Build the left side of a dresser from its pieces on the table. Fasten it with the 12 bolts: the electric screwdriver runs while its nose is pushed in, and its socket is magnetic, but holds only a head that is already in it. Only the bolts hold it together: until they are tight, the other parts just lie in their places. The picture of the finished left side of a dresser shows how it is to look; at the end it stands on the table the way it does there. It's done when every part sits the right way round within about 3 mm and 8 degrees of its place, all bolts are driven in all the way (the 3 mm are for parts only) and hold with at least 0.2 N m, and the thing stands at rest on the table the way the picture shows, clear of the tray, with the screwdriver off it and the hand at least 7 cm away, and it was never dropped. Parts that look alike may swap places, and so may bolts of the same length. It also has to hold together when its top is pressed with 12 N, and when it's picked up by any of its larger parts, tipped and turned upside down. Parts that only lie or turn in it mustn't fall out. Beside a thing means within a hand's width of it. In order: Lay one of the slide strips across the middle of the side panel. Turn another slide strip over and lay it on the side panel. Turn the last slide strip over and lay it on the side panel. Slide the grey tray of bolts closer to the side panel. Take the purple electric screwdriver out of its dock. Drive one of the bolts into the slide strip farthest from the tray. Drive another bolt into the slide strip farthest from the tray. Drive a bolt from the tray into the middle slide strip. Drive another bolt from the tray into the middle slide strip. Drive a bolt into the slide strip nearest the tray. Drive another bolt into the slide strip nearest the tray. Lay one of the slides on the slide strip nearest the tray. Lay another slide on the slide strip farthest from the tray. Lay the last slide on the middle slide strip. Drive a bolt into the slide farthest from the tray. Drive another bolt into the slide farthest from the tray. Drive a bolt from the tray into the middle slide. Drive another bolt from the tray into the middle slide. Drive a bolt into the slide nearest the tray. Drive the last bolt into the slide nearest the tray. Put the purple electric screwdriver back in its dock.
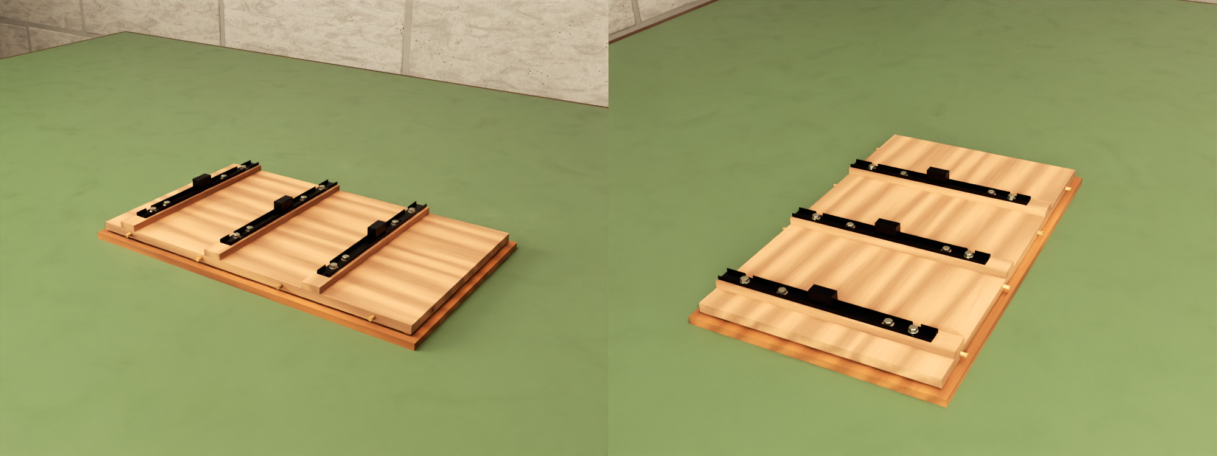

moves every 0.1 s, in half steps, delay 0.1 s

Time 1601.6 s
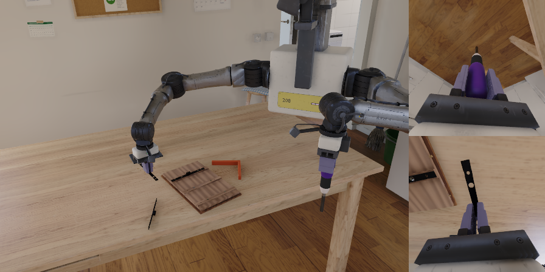C526 R432679535501600500421501439007e455609608 L581631446500600496547504588034e661599456

R558490471498464499500
R558490471498464499500
R561492471500462500500e498494480
R561494471500462500500
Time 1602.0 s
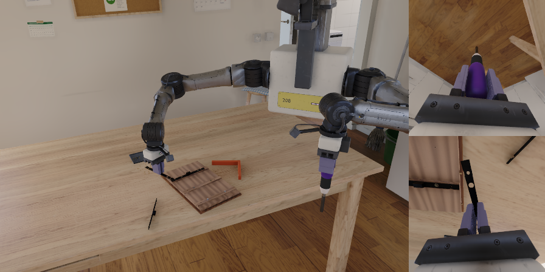C526 R444677528502600500441501419007e455609604 L581632446500600496547504588034e661600456

R556492473500464500500
R555492472500464500500
R557494469501464498500
R559492470501464498500
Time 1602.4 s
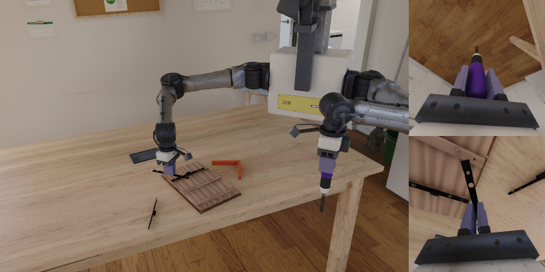C526 R456676522502600501465501406007e455609599 L581631446500600496547504588034e661601456

R558492471500464500500
R555492472500462500500
R555492472500462500500
R556492473498464499500e505494464
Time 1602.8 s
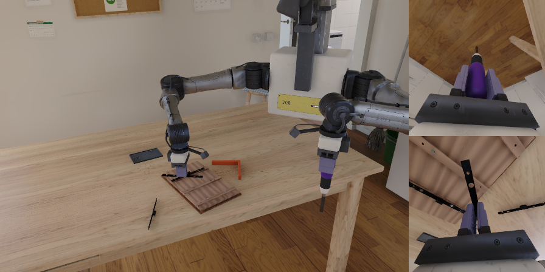C526 R468674515502600502493502400007e456609592 L581632446500600496547504588034e661601456

R556492473498464499500
R555490472500464500500
R555492472500464500500
R556492470500462500500
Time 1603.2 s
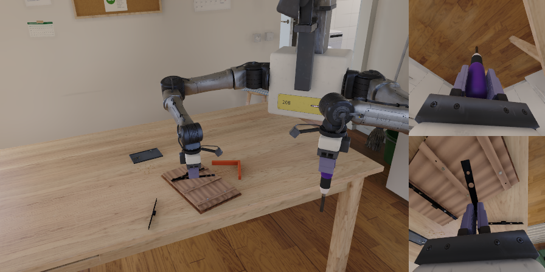C526 R480672509501600502520501402007e458609584 L581632446500600496547504588034e661600456

R556494473500462500500
R554496476500466500500
R549502480500468500500
R538512484500474500500
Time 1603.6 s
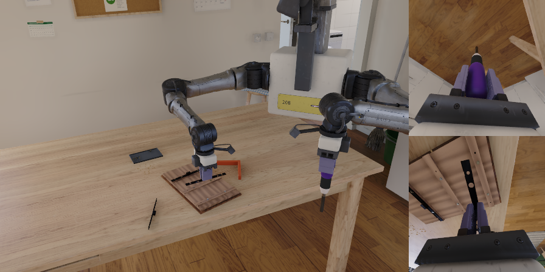C526 R492671503501600502545501411007e460609575 L581632446500600496547504588034e661600456

R530526488500482500500
R518536494498490499500
R508540499e506514492
R500532503500500500500
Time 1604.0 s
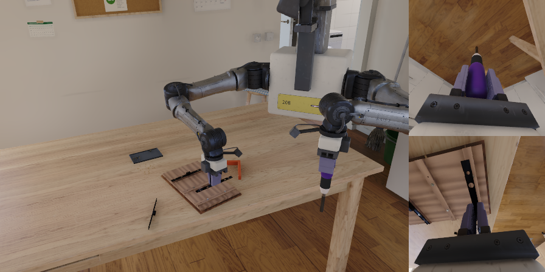C526 R498677501501600502555501417007e462612572 L581632446500600496547504588034e661600456

R497520500
R498512499
hold
hold
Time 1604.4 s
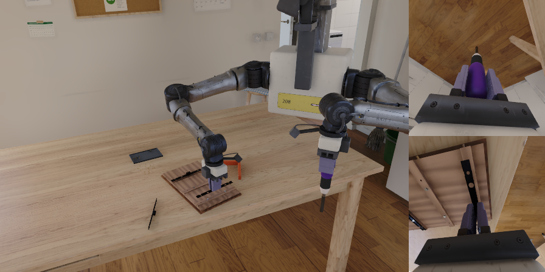C526 R498681501501600502555501417007e463614571 L581632446500600496547504588034e661600456

hold
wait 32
R498502499
R498506499
R498510499
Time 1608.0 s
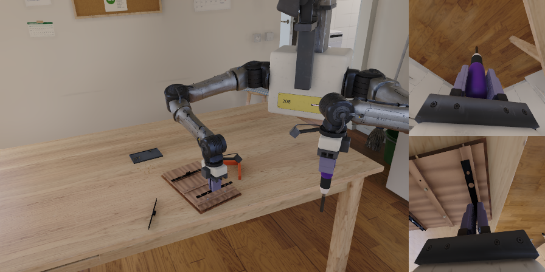C526 R497682501501600502555501417007e463614571 L581632446500600496547504588034e661600456

R498510499
R498510499
R500510500
R499512502
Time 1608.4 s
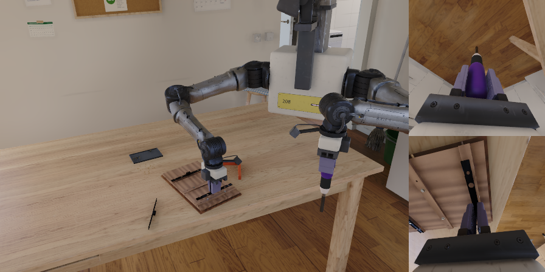C526 R497684501501600502555501417007e463615571 L581632446500600496547504588034e661600456

R500512500
R500510500
R500510500
R498510499
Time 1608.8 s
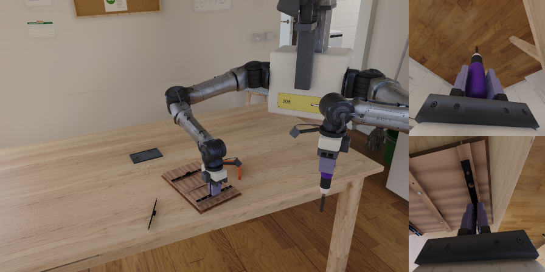C526 R497687501501600502555501417007e463616571 L581632446500600496547504588034e661600456

R498510499
R498508499
R499506502
R500506500
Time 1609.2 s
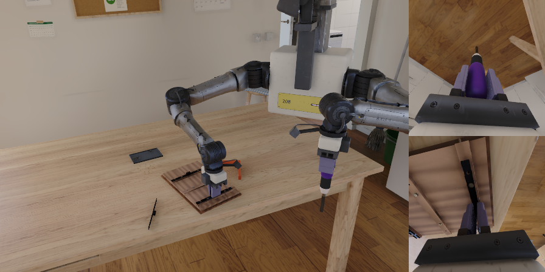C526 R497688501501600502555501417007e463617571 L581632446500600496547504588034e661600456

R498504499
R498504499
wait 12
R497504500
hold
R500502500
hold
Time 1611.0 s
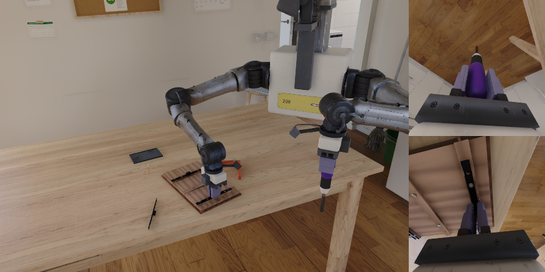C526 R497689501501600502555501417007e463617571 L581632446500600496547504588034e661600456

R502502501
hold
R503502502
hold
R500502503
hold
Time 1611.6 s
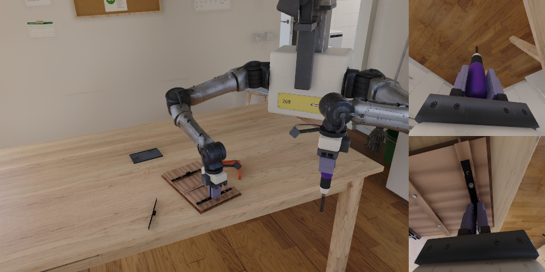C526 R497689501501600502555501417007e463618571 L581631446500600496547504588034e661600456

R499500502
hold
R497502500
hold
hold
R500502500500500500525
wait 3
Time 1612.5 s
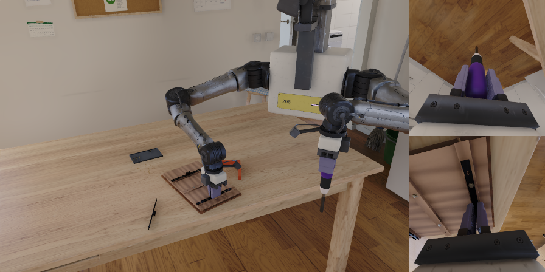C526 R497689501501600502555501417010e463618571 L581632446500600496547504588034e661600456

hold
hold
hold
hold
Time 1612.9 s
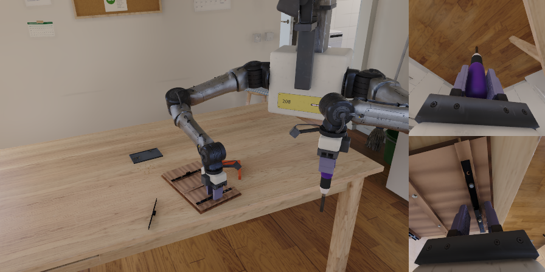C526 R497689501501600502555501417032e463618571 L581632446500600496547504588034e661600456

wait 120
R500494500
R500488500
R502476501
R502464501500500500514
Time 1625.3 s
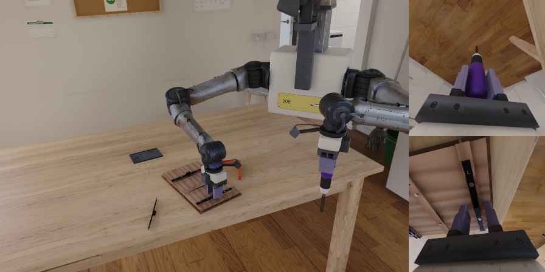C526 R497687501501600502555501417032e463616571 L581632446500600496547504588034e661600456

R496458499500506500500
R490460497500512500500
R479474494500520500500
R472486491500528500500
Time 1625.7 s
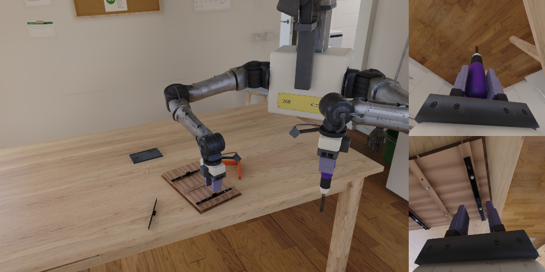C526 R495679501501600501548501412046e462613573 L581632446500600496547504588034e661600456

R467494487500534500500e498492499
R465498486500536500500
R464502487500538500500
R461504488500538500500
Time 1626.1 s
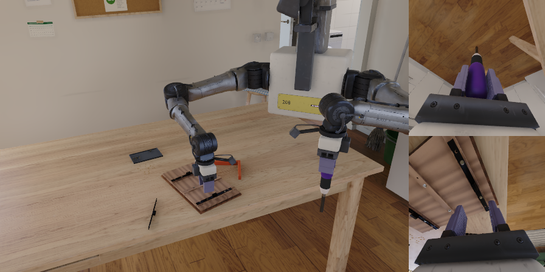C526 R487678499501600501523501403046e462612573 L581631446500600496547504588034e661600456

R461504488500538500500
R461502488500538500500
R463502489500538500500
R463504489500538500500
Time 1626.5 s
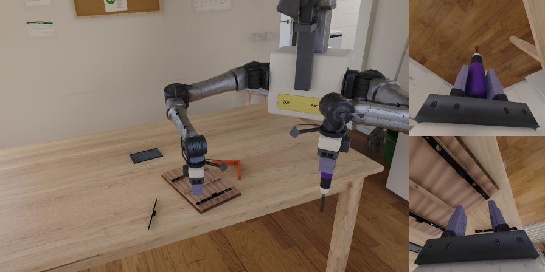C526 R479679497502600501495501400046e462613573 L581632446500600496547504588034e661600456

R463504489500538500500
R463502489500538500500
R463500489500540500500e502496494
R463502489502538501500
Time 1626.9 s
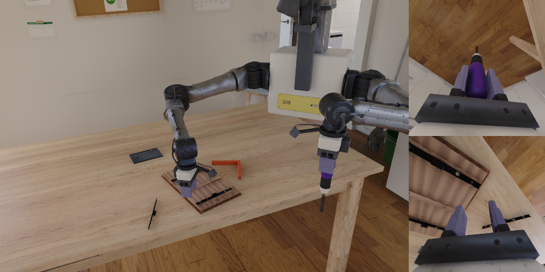C526 R472680495502600501466502406046e462614572 L581631446500600496547504588034e661600456

R464504487499538502500
R466504489499538502500
R465502490500538500500
R463502489500538500500
